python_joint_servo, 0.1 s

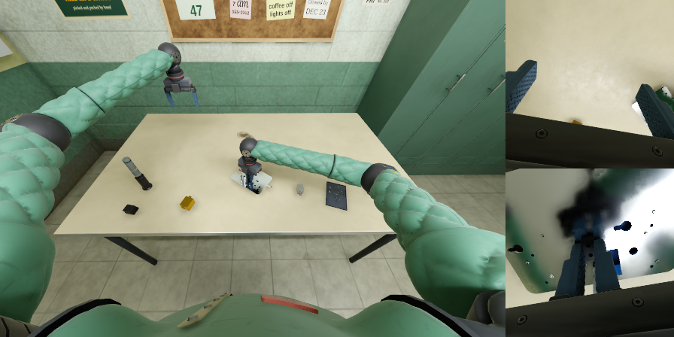R joints 59 27 -80 100 61 -90 -72, 707 10 25, 0 1 -100, -60 -80 0, 12. L joints 80 40 -71 75 79 -100 33, 949 331 309, 0 0 -100, 0 -100 0, 110. Torso joints 721. Base. Head -1 47. Camera 145 2 719, 67 -1 -74, -1 -100 0
right.servo_j([1.022, 0.466, -1.389, 1.744, 1.071, -1.570, -1.263])
right.gripper.move(0.012)
left.servo_j([1.402, 0.702, -1.246, 1.310, 1.381, -1.737, 0.571])
left.gripper.move(0.110)
torso.move(0.721)
base.move(0.000, 0.000, 0.000)
head.move(-0.011, 0.825)

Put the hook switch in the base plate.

right.servo_j([1.021, 0.467, -1.389, 1.745, 1.072, -1.570, -1.264])
right.gripper.move(0.026)
